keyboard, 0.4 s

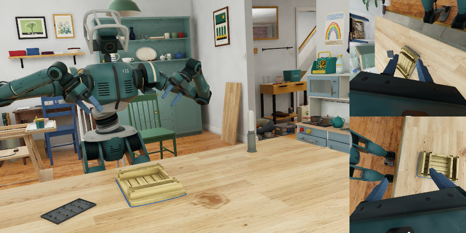R -352 157 1285, 51 82 26, 64 -16 -75, 110. L -41 156 1444, -63 71 -32, 63 70 32, 48. Base. Camera 447, -1 16 99, 100 8 0

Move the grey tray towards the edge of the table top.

B 4 -49 7.5
